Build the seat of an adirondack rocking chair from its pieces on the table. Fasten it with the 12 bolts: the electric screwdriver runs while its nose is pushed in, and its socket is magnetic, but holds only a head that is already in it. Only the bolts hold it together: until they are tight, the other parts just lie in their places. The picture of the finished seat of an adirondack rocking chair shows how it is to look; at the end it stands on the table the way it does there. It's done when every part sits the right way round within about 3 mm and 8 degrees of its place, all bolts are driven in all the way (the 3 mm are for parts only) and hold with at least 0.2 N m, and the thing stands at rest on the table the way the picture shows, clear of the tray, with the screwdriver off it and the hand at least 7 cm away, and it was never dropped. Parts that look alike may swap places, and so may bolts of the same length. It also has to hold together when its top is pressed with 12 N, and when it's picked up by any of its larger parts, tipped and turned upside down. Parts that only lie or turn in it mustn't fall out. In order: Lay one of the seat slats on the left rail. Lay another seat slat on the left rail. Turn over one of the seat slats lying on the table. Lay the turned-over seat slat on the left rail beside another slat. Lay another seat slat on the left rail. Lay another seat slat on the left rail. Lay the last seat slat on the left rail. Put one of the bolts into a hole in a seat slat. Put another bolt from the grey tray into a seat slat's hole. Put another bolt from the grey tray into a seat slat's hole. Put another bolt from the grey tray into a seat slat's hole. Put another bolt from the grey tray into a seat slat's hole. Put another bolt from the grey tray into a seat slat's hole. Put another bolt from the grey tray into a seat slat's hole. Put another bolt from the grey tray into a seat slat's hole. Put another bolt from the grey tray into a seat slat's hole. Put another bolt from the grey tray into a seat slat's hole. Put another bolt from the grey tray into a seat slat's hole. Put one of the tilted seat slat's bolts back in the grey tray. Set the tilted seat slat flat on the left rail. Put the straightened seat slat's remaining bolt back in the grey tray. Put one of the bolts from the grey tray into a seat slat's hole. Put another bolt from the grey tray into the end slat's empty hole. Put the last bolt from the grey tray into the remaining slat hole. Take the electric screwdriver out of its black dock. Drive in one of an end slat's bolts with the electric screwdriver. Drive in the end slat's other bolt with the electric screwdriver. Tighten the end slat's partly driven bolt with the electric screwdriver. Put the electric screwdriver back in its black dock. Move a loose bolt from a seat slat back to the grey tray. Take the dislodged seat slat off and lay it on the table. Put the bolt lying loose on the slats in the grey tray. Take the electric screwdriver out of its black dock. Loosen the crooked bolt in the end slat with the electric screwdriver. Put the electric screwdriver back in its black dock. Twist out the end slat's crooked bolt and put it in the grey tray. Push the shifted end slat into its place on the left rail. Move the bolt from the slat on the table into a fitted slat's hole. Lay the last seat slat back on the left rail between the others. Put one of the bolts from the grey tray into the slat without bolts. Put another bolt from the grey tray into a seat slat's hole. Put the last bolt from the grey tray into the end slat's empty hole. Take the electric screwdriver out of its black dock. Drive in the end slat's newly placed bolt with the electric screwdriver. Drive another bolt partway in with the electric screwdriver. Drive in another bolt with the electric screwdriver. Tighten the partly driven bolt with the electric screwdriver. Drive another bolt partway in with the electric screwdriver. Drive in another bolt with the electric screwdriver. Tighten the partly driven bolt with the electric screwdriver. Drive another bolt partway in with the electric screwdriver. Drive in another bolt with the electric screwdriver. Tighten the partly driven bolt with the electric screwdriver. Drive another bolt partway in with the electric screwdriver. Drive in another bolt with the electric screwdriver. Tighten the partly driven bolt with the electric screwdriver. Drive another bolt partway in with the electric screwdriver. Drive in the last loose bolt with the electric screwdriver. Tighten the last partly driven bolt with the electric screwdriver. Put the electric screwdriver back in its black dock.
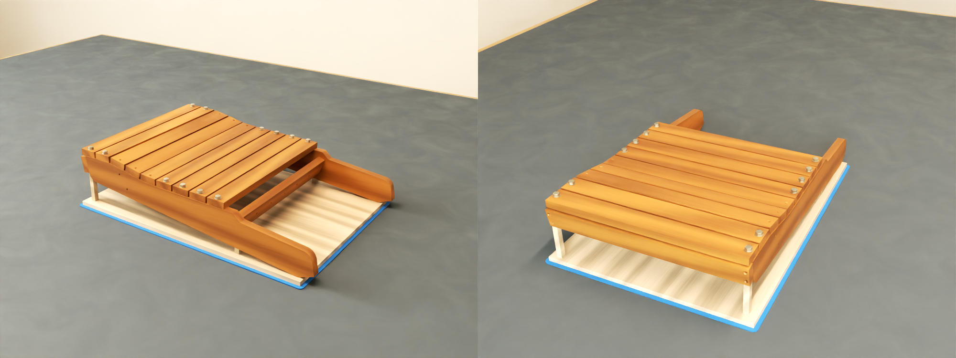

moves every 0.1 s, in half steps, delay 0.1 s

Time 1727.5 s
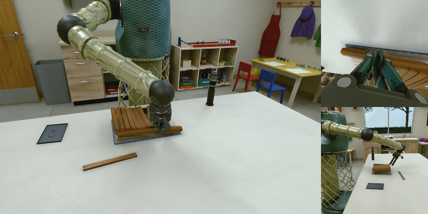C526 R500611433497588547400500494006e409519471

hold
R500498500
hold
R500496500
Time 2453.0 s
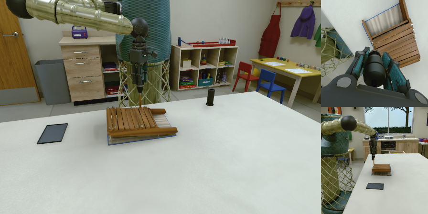C526 R476575483500600499456499410035e357495483

R500498498
hold
R502500500
hold
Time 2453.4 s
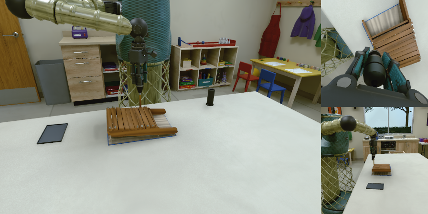C526 R475575483500600500456500410035e357495483

R500500502500502500500
R500500500500520500500
R500500500500544500500
R500500500500570500500e500506500
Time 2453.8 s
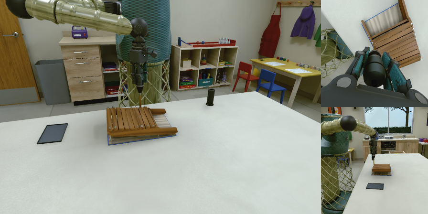C526 R476575483500600500454500411035e357495483

R500500500500590500500
R500500500500600500500
R500500500500602500500e500504500
R502500500500602502500
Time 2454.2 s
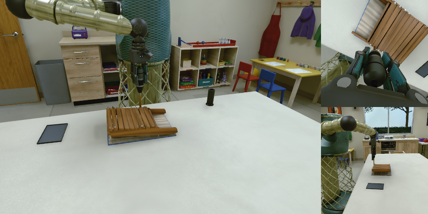C526 R475575482500600500413500450035e357495483

R500500500500602500500e500506500
R500500500500604500500
R500500500500604500500
R500500500500602500500e498506502
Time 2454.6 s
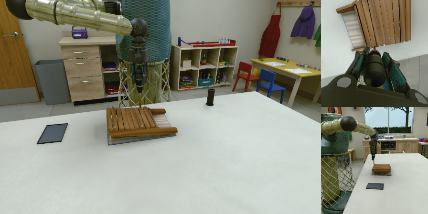C526 R475575482500600500406500533035e357496483

R500500500500602500500
R500500502500602500500e496508500
R500498502500602500500
R500500502500602500500
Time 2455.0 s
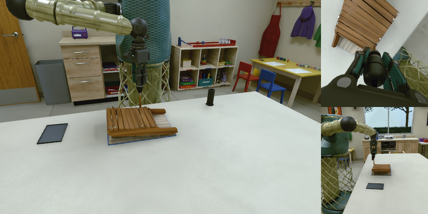C526 R475575482500600500456500590035e357497483

R500500502500604500500e498508502
R500500500500602500500
R500500500500602500500e498508500
R500500500500604500500
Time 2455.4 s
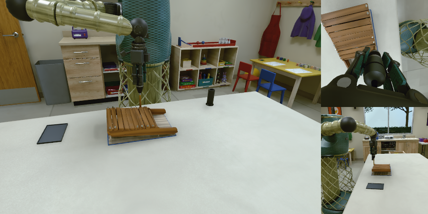C526 R475575483499600500521500598035e357498483

R500500502500602500500
R500500502500604500500e500506500
R500500502500602502500
R502500500500602502500
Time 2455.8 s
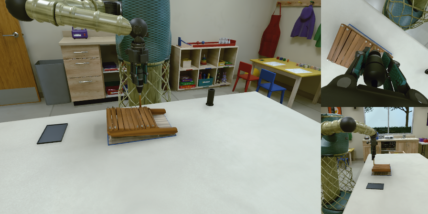C526 R475575483500600500584500555035e356498484

R502500502500602502500e500508500
R502500500500604502500
R500498500500602500500
R500498500500602500500e498504500
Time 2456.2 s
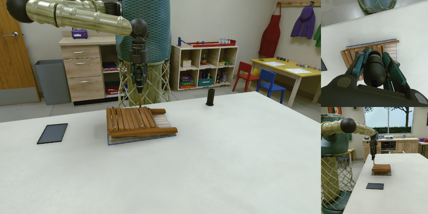C526 R475575483500600500598500481035e356499483

R502500502498588502500
R502500502500568502500
R502500500500540500500
R500500500500516500500
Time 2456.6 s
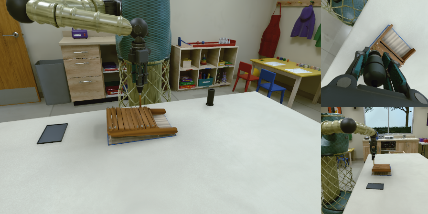C526 R475575483500600500559500420035e356500483

hold
hold
hold
hold
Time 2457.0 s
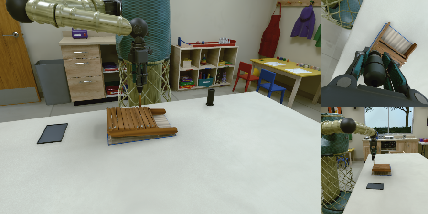C526 R475575483500600500553500415035e356500483

hold
hold
hold
hold
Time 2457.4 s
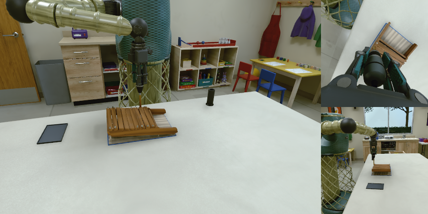C526 R475575483500600500554500416035e356500483

hold
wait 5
R500498500500498500500
R500496502500496500500
R500492502500496500500
